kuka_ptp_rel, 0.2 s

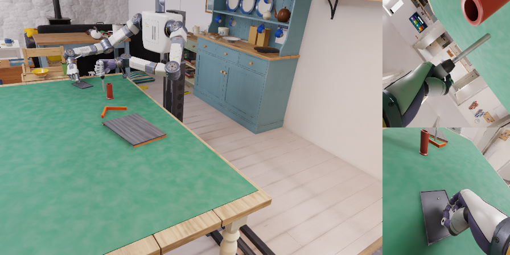R joints 40 36 -30 59 84 -77 -54, 586 -294 21, -21 14 -97, 55 83 0, 0, tips 18 41 105, 19 54 107, 7 45 63, -10 43 56, -22 42 51. L joints 43 33 -63 107 -22 -56 -16, 659 130 212, 86 50 -10, -49 87 11, 0, tips 35 -64 103, 20 -38 68, 5 -37 68, -9 -33 63, -22 -32 59. Torso joints 697. Base. Camera 1466 1662 733, -66 -59 -46, -69 72 6

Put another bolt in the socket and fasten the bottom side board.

R: PTP_REL {A1 0.27, A2 0.73, A3 0.29, A4 1.77, A5 0.09, A6 -0.90, A7 1.53}
L: PTP_REL {A1 -0.02, A2 0.05, A3 0.01, A4 0.11, A5 -0.01, A6 -0.05, A7 0.00}
